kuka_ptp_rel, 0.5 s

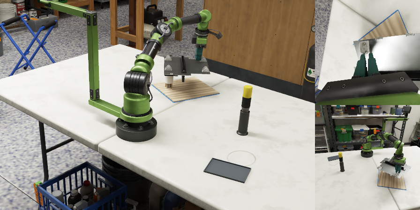R joints -26 63 -55 40 21 106 -171, 591 123 911, 7 13 -99, -74 -65 -14, 10. Camera -1131 -1054 1618, 69 58 -43, 65 -76 3

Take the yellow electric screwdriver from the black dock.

PTP_REL {A1 -3.13, A2 -7.12, A3 4.36, A4 8.86, A5 -6.30, A6 -6.06, A7 3.60}
GRIP(50.0)
